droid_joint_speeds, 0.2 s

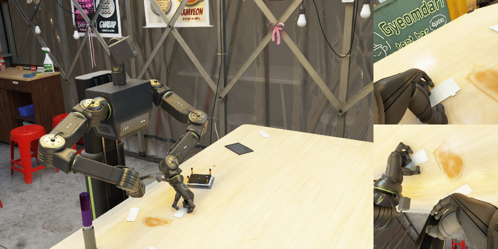R joints 64 73 -86 101 -48 81 -107, 346 -234 133, -53 85 0, 0 0 -100, 22, tips 13 22 105, 20 56 106, 5 57 106, -8 34 55, -18 33 50. L joints 69 -1 -106 82 29 -65 112, 484 -154 -2, 0 -26 -96, -100 -4 1, 26, tips 13 -13 91, 13 -66 91, 5 -37 62, -8 -34 55, -18 -33 50. Torso joints 682. Base. Camera 1333 -1296 837, -55 78 -31, 82 56 -5

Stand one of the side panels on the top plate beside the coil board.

[0.00, 0.00, 0.00, 0.00, 0.00, 0.00, 0.00, 0.73, 0.000, 0.000, 0.000, 0.000, 0.000, 0.000, 0.000, 0.000, 0.000, 0.000, 0.000, 0.000, 0.000, 0.000, 0.000, 0.00, -0.01, 0.01, -0.01, 0.01, 0.00, -0.01, 0.72, 0.002, -0.009, 0.000, 0.000, 0.000, 0.000, 0.000, 0.000, -0.005, 0.000, 0.000, -0.006, 0.000, 0.000, 0.000, 0.000, 0.000, 0.000, 0.00]
